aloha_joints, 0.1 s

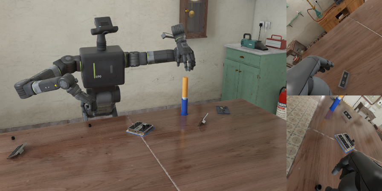R joints 71 56 -58 118 90 -68 -16, 441 -149 82, 1 1 -100, 32 95 1, 17, tips 15 24 124, 15 69 125, 6 43 74, -10 40 66, -21 39 60. L joints 110 72 -60 102 82 -96 29, 484 394 313, 0 -1 -100, -100 -3 0, 96, tips 15 12 123, 21 -106 124, 4 -106 125, -13 -107 122, -28 -104 102. Torso joints 179. Base. Camera 1865 -276 671, -90 28 -33, 30 95 -2
[1.919, 1.252, -1.055, 1.778, 1.433, -1.674, 0.508, 1.00, 0.015, 0.012, 0.123, 0.021, -0.106, 0.124, 0.004, -0.106, 0.125, -0.013, -0.107, 0.122, -0.028, -0.104, 0.102, 1.248, 0.981, -1.012, 2.052, 1.563, -1.183, -0.281, 0.18, 0.015, 0.024, 0.124, 0.015, 0.069, 0.125, 0.006, 0.043, 0.074, -0.010, 0.040, 0.066, -0.021, 0.039, 0.060, 0.179, 0.000, 0.000, 0.000]

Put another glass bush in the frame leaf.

[1.919, 1.252, -1.055, 1.778, 1.432, -1.674, 0.508, 1.00, 0.015, 0.012, 0.123, 0.021, -0.106, 0.124, 0.004, -0.106, 0.125, -0.013, -0.107, 0.122, -0.028, -0.104, 0.102, 1.239, 0.994, -1.010, 2.052, 1.577, -1.183, -0.303, 0.18, 0.015, 0.025, 0.124, 0.015, 0.069, 0.125, 0.006, 0.043, 0.074, -0.010, 0.040, 0.065, -0.021, 0.039, 0.060, 0.179, 0.000, 0.000, 0.000]
